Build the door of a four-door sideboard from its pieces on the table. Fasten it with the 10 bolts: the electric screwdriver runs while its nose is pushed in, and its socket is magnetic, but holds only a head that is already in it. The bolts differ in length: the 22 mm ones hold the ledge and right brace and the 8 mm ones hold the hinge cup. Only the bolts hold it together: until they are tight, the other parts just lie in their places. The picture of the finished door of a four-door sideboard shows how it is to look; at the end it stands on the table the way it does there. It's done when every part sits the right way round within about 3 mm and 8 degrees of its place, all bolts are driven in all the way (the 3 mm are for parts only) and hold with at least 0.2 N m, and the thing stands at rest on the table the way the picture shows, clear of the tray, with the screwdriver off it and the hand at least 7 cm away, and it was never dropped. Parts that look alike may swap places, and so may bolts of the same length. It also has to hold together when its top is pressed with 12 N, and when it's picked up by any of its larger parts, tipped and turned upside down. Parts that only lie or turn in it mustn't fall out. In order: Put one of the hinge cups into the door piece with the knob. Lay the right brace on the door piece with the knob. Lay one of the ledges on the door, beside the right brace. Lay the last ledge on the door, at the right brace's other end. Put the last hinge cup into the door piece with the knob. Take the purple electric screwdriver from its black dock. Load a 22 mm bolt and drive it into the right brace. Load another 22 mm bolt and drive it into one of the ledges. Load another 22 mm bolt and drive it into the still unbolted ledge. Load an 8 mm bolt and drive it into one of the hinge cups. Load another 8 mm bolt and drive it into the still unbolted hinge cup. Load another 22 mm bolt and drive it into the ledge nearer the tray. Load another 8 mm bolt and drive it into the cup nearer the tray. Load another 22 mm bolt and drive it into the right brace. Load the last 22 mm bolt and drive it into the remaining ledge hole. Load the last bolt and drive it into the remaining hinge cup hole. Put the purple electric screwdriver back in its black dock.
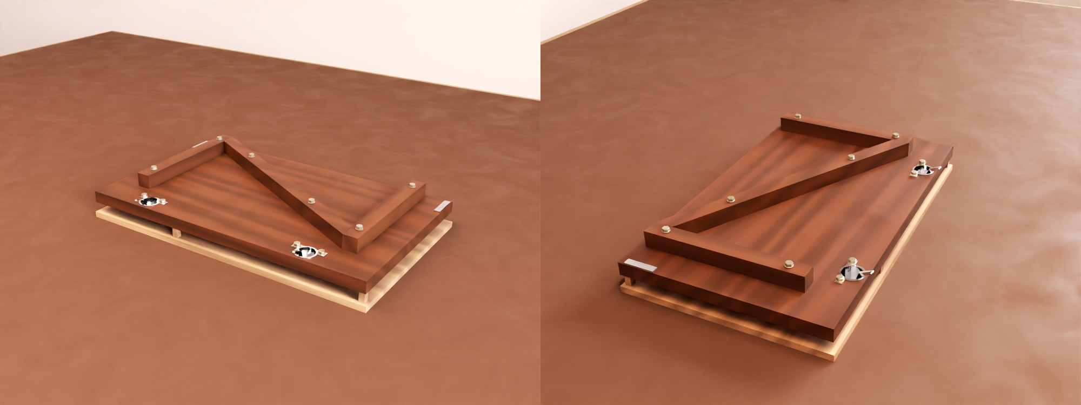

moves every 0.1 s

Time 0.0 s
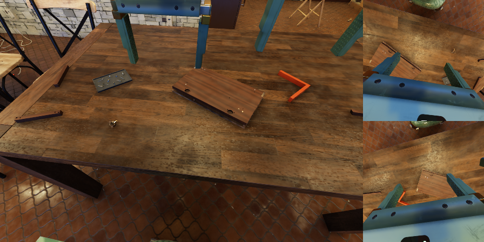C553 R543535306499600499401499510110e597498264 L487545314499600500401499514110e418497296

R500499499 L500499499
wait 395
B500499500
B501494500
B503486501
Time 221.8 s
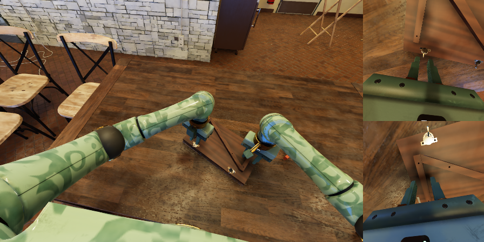C553 R565650310498600499423499564034e600598248 L509645326499600499575500433020e445592296

R500479501
R500484501
R500489500
R499494499
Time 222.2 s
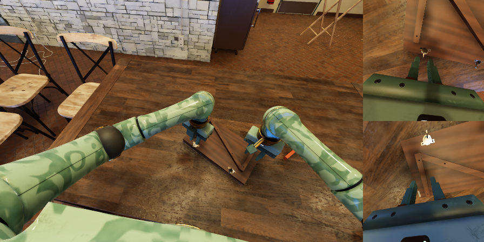C553 R565643310498600499423499564034e602595250 L509645326498600499575500433020e445592296

Re498502499
hold
hold
hold
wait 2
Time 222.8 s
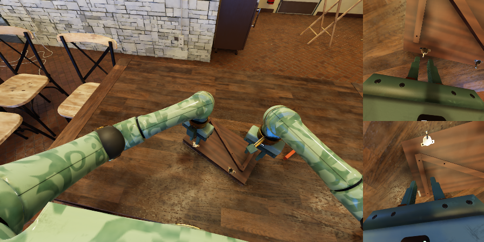C553 R565643310498600499423499564034e601595250 L509645326498600499575500433020e445592296

hold
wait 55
R501499499500499500528
R506498496500496500500
R513495492501491500500
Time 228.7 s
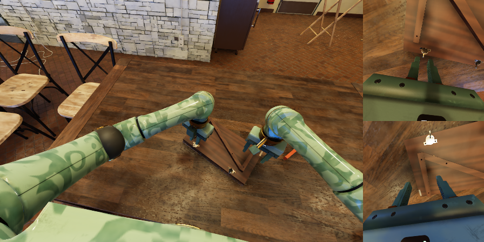C553 R567642309498600499420499560062e602595249 L509645326499600499575500433020e445592296

R524491487501482500500 L500499499
R533487482500476500500
R539485479500472500500
R541483479500470500500e526482472
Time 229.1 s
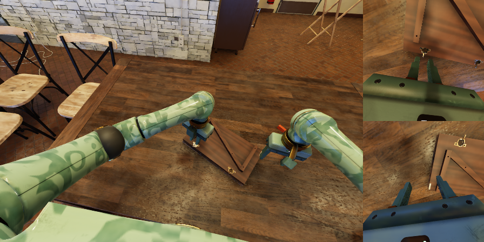C553 R583637302498600500404498527062e613589240 L509645326499600499575500433020e445592296

R542483479500469500500
R543483479499469500500
R542483479499469500500e519476472
R542483479500469500500
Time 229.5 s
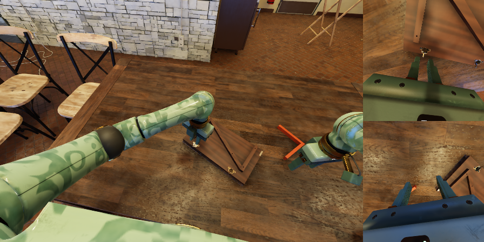C553 R601630293498600499402497481062e622580228 L509645326499600499575500433020e445592296

R542484479500469500500
R542484478500468500500e514471472
R542484478500468500500
R542483479500469500500e509469475
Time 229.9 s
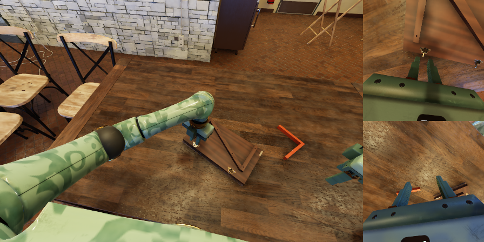C553 R620623285498600499421497438062e629566215 L509645326499600499575500433020e445592296

R543483480500469499500e505478478
R543483480500469499500
R543484479500469499500
R543484478499469499500
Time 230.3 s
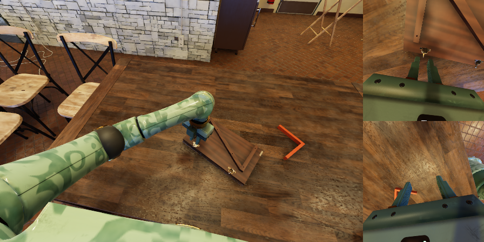C553 R639615277499600499457499410062e629562205 L509645326498600499575500433020e445592296

R543485477499469500500
R543485477499469500500
R543485478500468499500e496511498
R542484479500468499500
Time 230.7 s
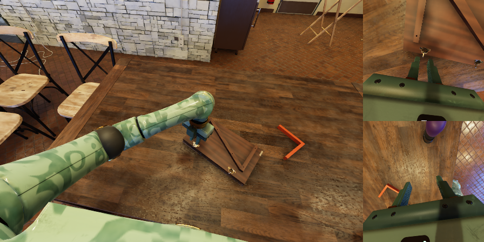C553 R657608269499600500504500400062e627566202 L509645326499600499575500433020e445592296

R543484478499469499500
R543484477499470499500
R540486479500471499500
R535489482500474499500
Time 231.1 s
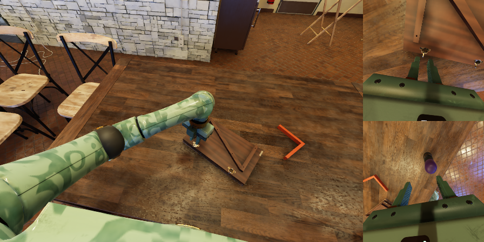C553 R674601260499600500546501411062e628565205 L509645326499600499575500433020e445592297

R525493486499481499500
R515496491499488499500
R507498496
hold
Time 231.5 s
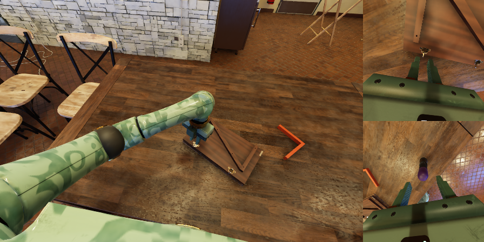C553 R680599257500600499559500419062e629564208 L509645326498600499575500433020e445592296

hold
hold
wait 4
R499502500e498505503
R499507500
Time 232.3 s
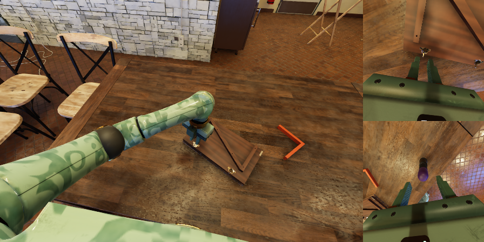C553 R679601258500600499559499419062e629565208 L509645326499600499575500433020e445592296

R499515500
R500524500500499500500
R500530500
R500534500
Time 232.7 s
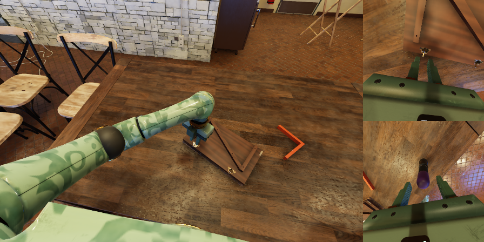C553 R679612258500600499560500420062e626572210 L509645326499600499575500433020e445592296

R500533501
R500531501
R499526500
R499520499
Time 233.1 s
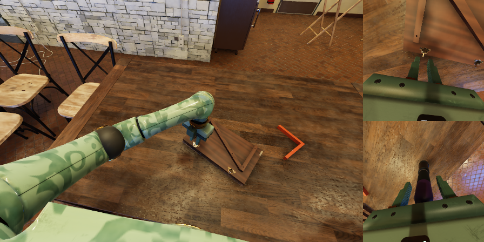C553 R679625258500600499560500420062e623578212 L509645326498600499575500433020e445592296

R500513499
R500508499
R500504499
hold
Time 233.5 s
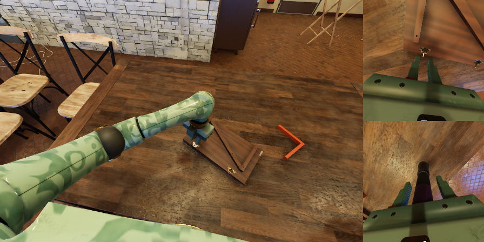C553 R679628258500600499560499420062e622580212 L509645326498600499575500433020e445592296

hold
R500499500500500500460
R500499500500500500460
R500499500500500500460
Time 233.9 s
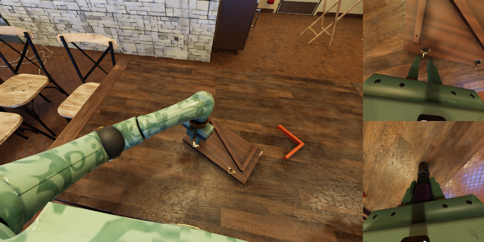C553 R679628258500600499560499420033e622580212 L509645326498600499575500433020e445592296

R500499500500500499490
R500499500500500499490
R500499500500500500490
hold
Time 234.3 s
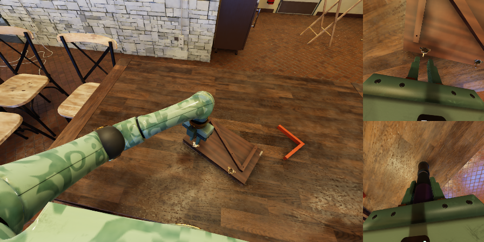C553 R679628258500600499560499420033e622580212 L509645326498600499575500433020e445592296

hold
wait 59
L499500500500500500492
R500496500 L495499502500497500500
R500490500 L488498505500493500500
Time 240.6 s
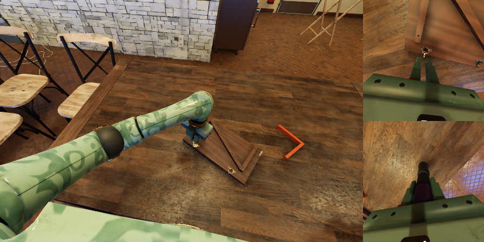C553 R679627258500600499560499420033e622580212 L507645326498600499577500436012e444592296

R499480500 L477497509501486500500
R499470500 L466496514501479500500
R499464500 L457495518501473500500
R500461500e508484497 L454495520500471499500
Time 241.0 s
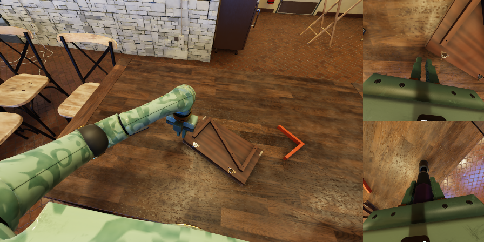C553 R679615258500600499560499420033e625575211 L493643333499600500594501465012e433592297

R500463499 L453495519500470499500
R499469500 L452495519500470500500
R498481503 L452495518500470500500
R497495509 L452495517500470500500e472495494
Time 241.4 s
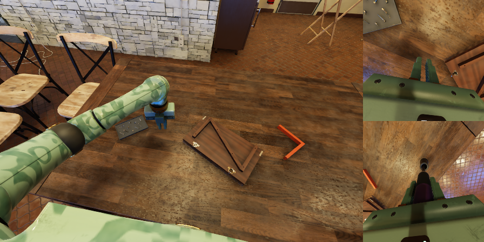C553 R679604259500600499560499420033e628568210 L473641341500600500600500510012e418589297

R492504518 L455495517501472500500
R487507526 L458495517501474500500
R478505526 L466497514500479500500
R470500522 L477498510500486500500
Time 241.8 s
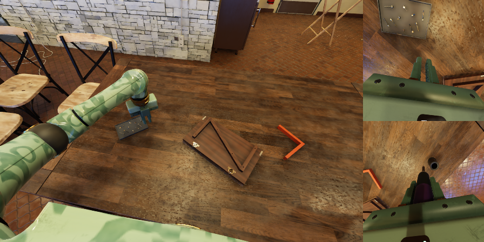C553 R672608269501600499560498420033e628568212 L457640349501600500590499544012e409587295

R462498517 L488499504500493500500
R456497512 L495499501
R453497510e498502488
R452497511
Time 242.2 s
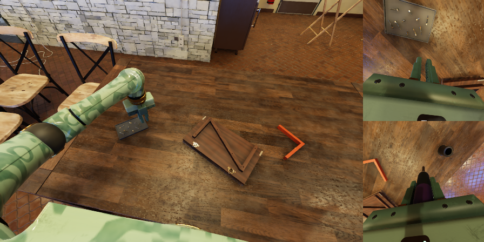C553 R653607275501600499560499420033e627569208 L455639349501600500588499547012e407586295

R454497511
R458496510
R468496507
R478498504
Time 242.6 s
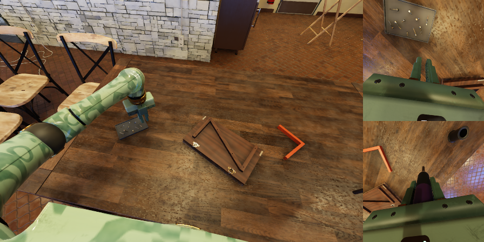C553 R637606279501600499560499420033e628566207 L455639349500600500588499547012e407587295

R488498502
hold
hold
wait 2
B500504500
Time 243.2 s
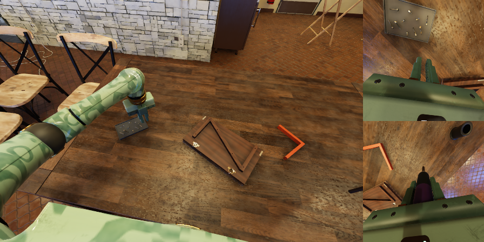C553 R635606279500600499560499420033e628565207 L455639349500600500588499547012e407587295

B500515500
L498500500500499500500 B500529500
B500538500
B501539500
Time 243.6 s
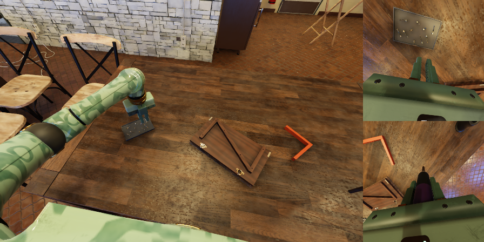C553 R635606279500600499560499420033e628565207 L455639349500600500588500548012e407587295

B501532500
B500519500
hold
hold
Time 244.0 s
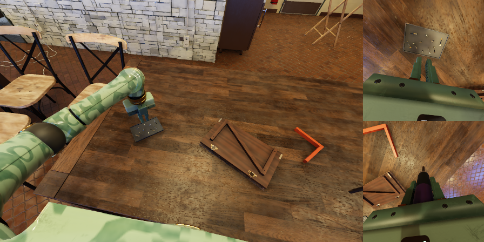C553 R636606279500600499560499420033e629565207 L456639349500600500588499548012e408587295

hold
hold
hold
hold
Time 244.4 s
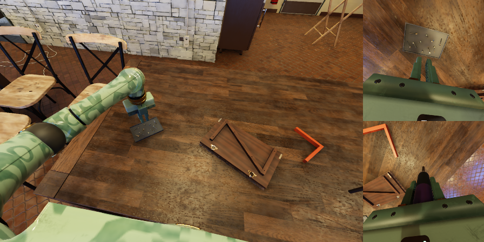C553 R636606279500600499560499420033e628565207 L455639349500600500588500548012e408587295

hold
hold
hold
hold
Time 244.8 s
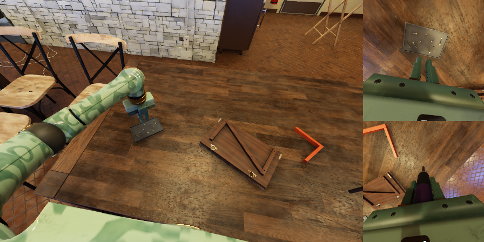C553 R635606279500600499560499420033e628565207 L455639349500600500588500548012e407587295

hold
hold
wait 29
L500500500500500500497
L502504501500497500500
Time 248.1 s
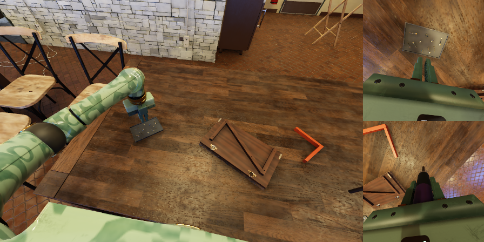C553 R635606279500600499560499420033e628565207 L456640350500600500588500548008e407587295

L504510503500494500500
L507520506500488500500
L511528508500483500500
L513533508501481500500
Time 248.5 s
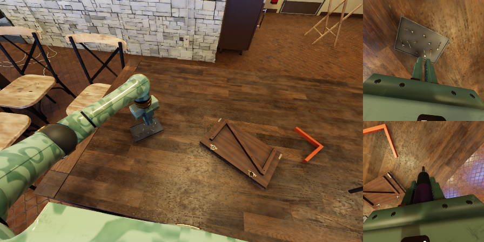C553 R635606279500600499560499420033e628565207 L459649353500600500576500565008e413589295

L513533508501481500500
L510525506501484500500
L506516505501490500500
L503508502501495500500
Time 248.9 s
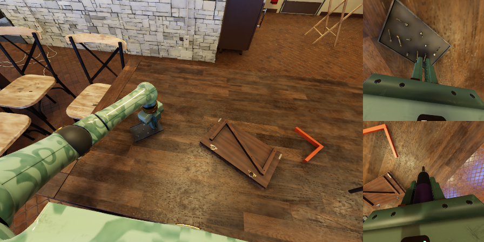C553 R635606279500600499560499420033e628565207 L463659356500600500562500578008e422591296

hold
hold
hold
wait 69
L500501500
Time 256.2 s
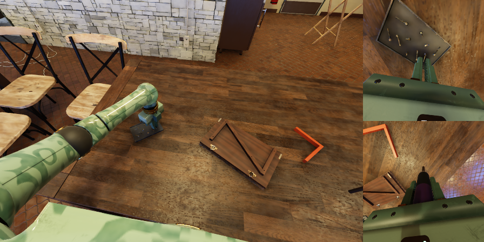C553 R635606279500600499560499420033e628565207 L463659356500600501562500579008e422592296

L500502501
L500502501500501500500
L500503500
L501504500500501500500
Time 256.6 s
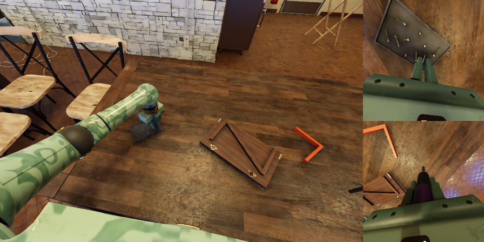C553 R635606279500600499560499420033e628565207 L464661356500600500562500578008e423592296

L500504500
L500504500
L499504500
L499503500
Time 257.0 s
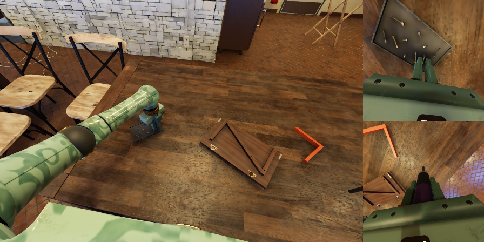C553 R635606279500600499560499420033e628565207 L464663356500600500563500578008e424592296

L499503500
hold
L500500500
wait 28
L499500499500500500493
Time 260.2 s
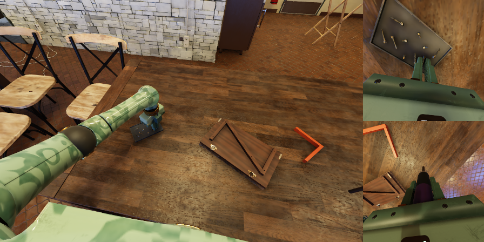C553 R635606279500600499560499420033e628565207 L464663357500600500563500578008e425592296

hold
hold
hold
L500499500
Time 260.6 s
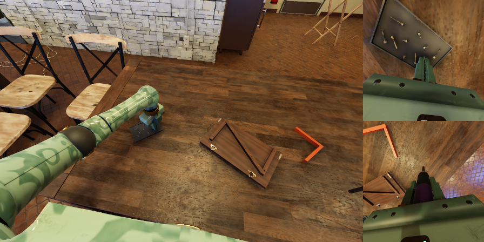C553 R635606279500600499560499420033e628565207 L464663356500600500563500578002e424592296

L500496500
L499492500
L499486500
L500482499
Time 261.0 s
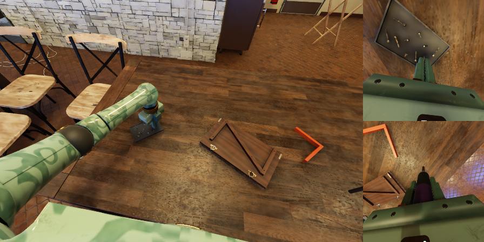C553 R635606279500600499560499420033e628565207 L463659357500600501563500578002e423591296

L500484499
L499489500
L499494500
hold
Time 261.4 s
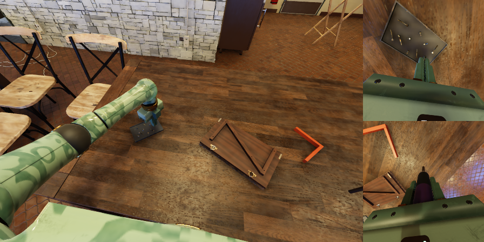C553 R635606279500600499560499420033e628565207 L463655356500600500563500578002e421590297

hold
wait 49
R497498500 L500499499500499499500
R491499502501500501500 L500499499501495498500
R482500504502500502500 L500499498501489496500
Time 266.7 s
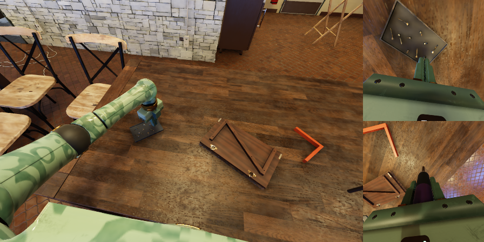C553 R634606279500600499560500420033e628565207 L464655356501600501560499580002e421591296

R470500507504500504500 L500498497502481494500
R460500510505500505500 L501497496502474492500
R455501513505500505500e498507505 L500496495502470490500
R452502514506500506500 L501496495501469489500
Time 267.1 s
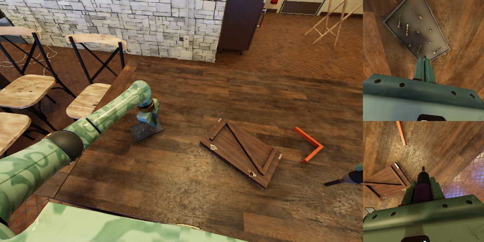C553 R618607284494600505559508420033e628567208 L464654356511599506528491596002e415594292

R451501514506500506500 L501497496500469488500
R452501514506500507500 L502497495499469488500
R453500514506500507500e495516513 L501497495498469487500
R452501514506500506500 L501497495497469487500
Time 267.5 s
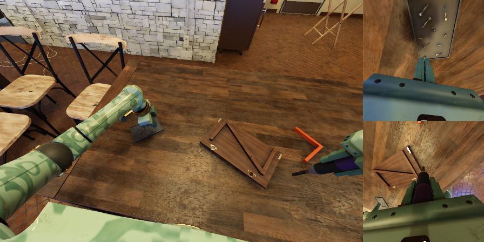C553 R598608290485598514558520421033e626572213 L465652355524596514479491597002e409597285

R452501514506500506500 L501497495495470486500
R452501514507500507500e488524518 L501496495495470485500
R452500513507500507500 L501496495494470485500
R452500513506500506500e483527521 L501496495493471485500
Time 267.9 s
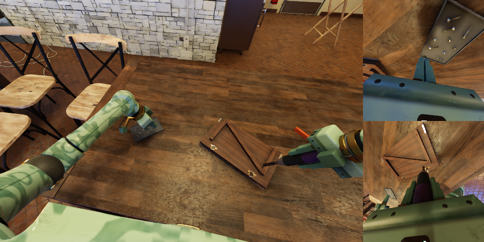C553 R577609295476595522556532423033e622581220 L464650353536591520438507578002e405601278

R452500513506500506500 L501496495492472484500
R451501513506500506500 L501496495491473483500
R452501512506500506500e473528520 L501496495490473483500e499510481
R452501513506500507500 L501496495489474482500
